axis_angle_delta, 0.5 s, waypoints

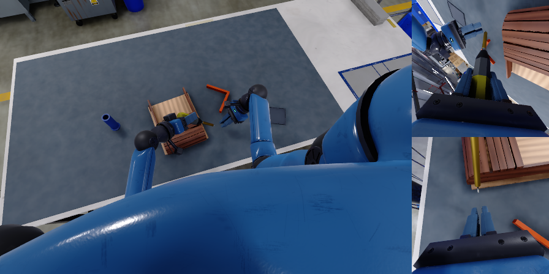R 440 -209 63, -3 57 -82, 99 13 6, 11. L 445 -54 202, 48 -71 -51, 39 69 -61, 38. Base. Camera 85 -17 880, 35 -10 -93, -28 -96 0

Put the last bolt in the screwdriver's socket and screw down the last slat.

right position: -1.2 9.6 2.7; rotation: -0.05 -0.45 0.89 43.8
left position: -1.5 8.2 4.2; rotation: 0.85 -0.26 -0.46 29.8; gripper: 2.8
base: 0.0 0.0 0.0
